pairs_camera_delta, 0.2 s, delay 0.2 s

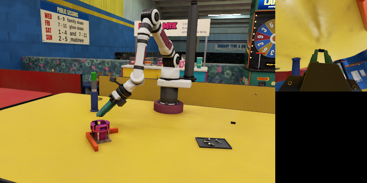R -172 105 958, -70 67 25, -42 -10 -90, 21. Camera 340, 2 -98 -20

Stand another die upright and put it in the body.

position x=+3 y=+1 z=-9 rotation rx=-12.9 ry=+11.5 rz=+3.8 grip=-4
